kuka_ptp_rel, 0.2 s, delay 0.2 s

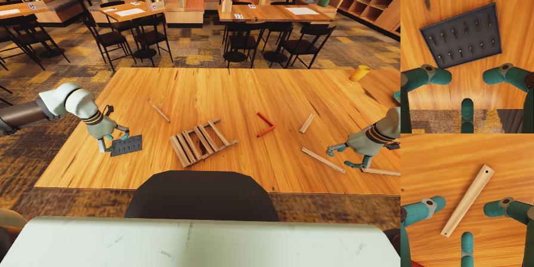R joints 70 86 -85 90 -118 90 17, 367 -589 67, 0 0 -100, -77 63 0, 54, tips 0 -41 143, 28 16 134, -28 16 134. L joints 85 71 -96 116 -126 98 -45, 403 376 94, 0 0 -100, 49 -87 0, 45, tips 0 31 133, 26 -15 132, -27 -15 133. Torso joints 327. Base. Camera 97 1 592, 59 1 -81, 2 -100 0

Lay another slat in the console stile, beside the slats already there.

R: GRIP(19.5)
R: SET_thumb({thumb_x 0.0, thumb_y 8.7, thumb_z -0.2})
R: SET_index({index_x -16.4, index_y -9.8, index_z -9.7})
R: SET_middle({middle_x 16.9, middle_y -10.0, middle_z -9.7})
L: GRIP(45.6)
